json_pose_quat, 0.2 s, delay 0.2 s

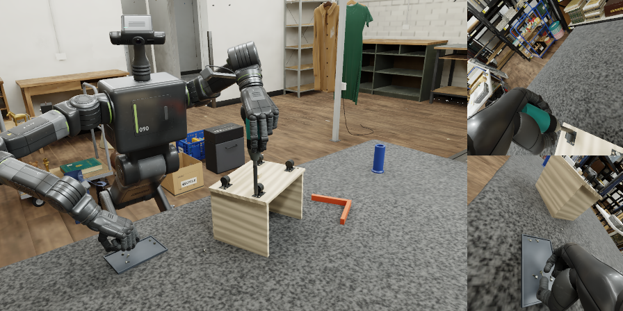R 473 -286 21, 0 0 -100, 43 90 0, 2, tips 18 35 106, 19 59 108, 7 44 74, -10 40 66, -21 39 60. L 683 15 312, 0 3 -100, -94 34 1, 29, tips 15 -20 124, 24 -64 126, 6 -64 125, -10 -43 56, -22 -42 51. Base. Camera 1336 -492 600, -77 53 -35, 57 82 -4
{"right": {"position": [0.473, -0.286, 0.021], "rotation": [0.001, -0.223, -0.975, 0.001], "gripper": 0.002, "thumb": [0.018, 0.035, 0.106], "index": [0.019, 0.059, 0.108], "middle": [0.007, 0.044, 0.074], "ring": [-0.010, 0.040, 0.066], "little": [-0.021, 0.039, 0.060]}, "left": {"position": [0.683, 0.015, 0.312], "rotation": [0.008, -0.574, 0.819, 0.012], "gripper": 0.029, "thumb": [0.015, -0.020, 0.124], "index": [0.024, -0.064, 0.126], "middle": [0.006, -0.064, 0.125], "ring": [-0.010, -0.043, 0.056], "little": [-0.022, -0.042, 0.051]}, "base": [0.000, 0.000, 0.000]}

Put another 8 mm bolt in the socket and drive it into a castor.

{"right": {"index": [0.018, 0.058, 0.107], "middle": [0.007, 0.044, 0.075], "ring": [-0.010, 0.041, 0.065]}, "left": {"position": [0.683, 0.015, 0.306], "gripper": 0.014, "thumb": [0.017, -0.047, 0.117], "index": [0.022, -0.050, 0.122], "middle": [0.006, -0.052, 0.120], "little": [-0.021, -0.041, 0.051]}}
